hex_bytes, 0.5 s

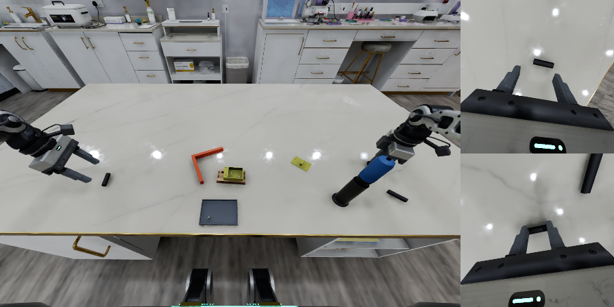R 541 450 352, 0 100 0, -49 0 -87, 36. L -471 421 305, 33 94 8, 21 1 -98, 66. Base. Head 0 48. Camera 1236, 0 74 67, 100 0 0

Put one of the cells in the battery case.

74D7FD800800800800AB4800800800800800800662800800800800800
